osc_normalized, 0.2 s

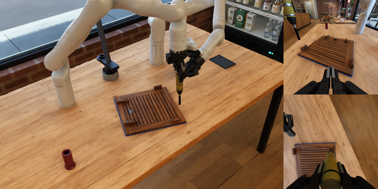R 559 38 1033, 3 7 -100, 91 -42 -1, 33. L 402 224 865, 0 -88 -48, -100 0 1, 2. Camera 1337 -752 1770, -64 47 -61, 62 79 -4

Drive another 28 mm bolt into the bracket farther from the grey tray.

[-0.211, 0.111, 0.041, 0.131, 0.007, 0.001, 0.46, 0.000, 0.000, 0.000, 0.006, -0.001, 0.000, 0.98]
